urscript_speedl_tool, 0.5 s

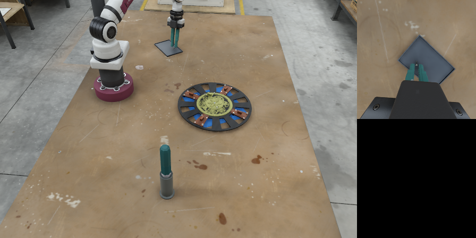R -21 777 1391, -8 98 -17, -92 -1 39, 10. Camera 1563, 0 69 72, 100 0 0

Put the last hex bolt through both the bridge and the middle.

speedl(in_tool([-0.004, 0.000, 0.012, 0.00, 0.00, 0.00]), a=5)
rq_move(223)
